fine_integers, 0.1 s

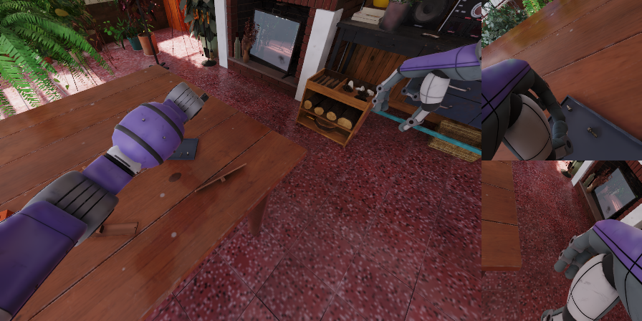R 485 -300 253, 0 0 -100, 98 21 0, 48, tips 15 15 124, 24 78 125, 6 78 125, -10 40 66. L 642 230 38, 4 8 -100, -43 -90 -9, 0, tips 18 -40 105, 20 -54 107, 6 -45 63, -10 -43 56. Base. Head -1 50. Camera 183 -1 478, 64 -1 -77, -1 -100 0
48471,-29989,25311,19758,24404,19,4775,1506,1534,12412,2383,7825,12514,640,7793,12471,-988,4016,6566,64206,23016,3770,-29793,6724,-303,0,1810,-4048,10513,1951,-5358,10692,627,-4494,6252,-1014,-4276,5587,0,0,0,-100,8728

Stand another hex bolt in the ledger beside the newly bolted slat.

48472,-29979,25285,19756,24402,14,4743,1511,1578,12412,2382,7840,12515,638,7797,12467,-990,3994,6550,63911,20634,4168,-29191,9123,-288,0,1786,-4262,10371,1998,-5059,10499,628,-4498,6247,-1012,-4264,5580,-6,18,1,-125,8728
